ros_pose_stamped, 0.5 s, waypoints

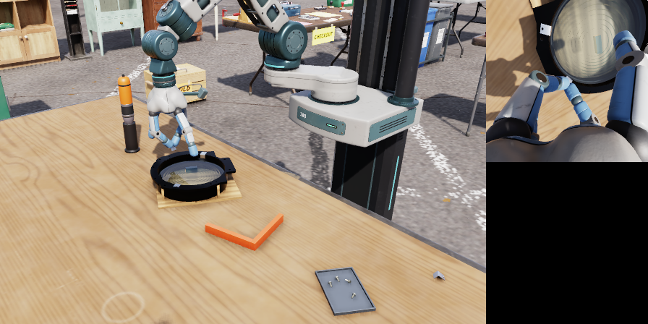R 551 -151 862, -1 6 -100, 100 7 -1, 0, tips 0 -8 155, 97 0 156, 0 7 155, -97 0 156. Base. Camera 1106 818 1354, -57 -69 -45, -77 64 0
pose: {position: {x: 0.5508, y: -0.1510, z: 0.8618}, orientation: {x: -0.681, y: -0.732, z: -0.016, w: 0.024}}
gripper: {position: 0.0000}
thumb: {thumb_x: 0.0000, thumb_y: -0.0076, thumb_z: 0.1550}
index: {index_x: 0.0975, index_y: 0.0000, index_z: 0.1556}
middle: {middle_x: 0.0000, middle_y: 0.0069, middle_z: 0.1549}
ring: {ring_x: -0.0975, ring_y: 0.0000, ring_z: 0.1558}
base: {forward: 0.0000, left: 0.0000, turn_left: 0.000}

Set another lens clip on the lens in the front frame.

pose: {position: {x: 0.5526, y: -0.1565, z: 0.8491}, orientation: {x: -0.682, y: -0.731, z: -0.016, w: 0.022}}
thumb: {thumb_x: 0.0000, thumb_y: 0.0173, thumb_z: 0.1361}
index: {index_x: 0.0977, index_y: 0.0000, index_z: 0.1551}
middle: {middle_x: 0.0000, middle_y: -0.0291, middle_z: 0.1229}
ring: {ring_x: -0.0972, ring_y: 0.0000, ring_z: 0.1560}
base: {forward: 0.0000, left: 0.0000, turn_left: 0.001}
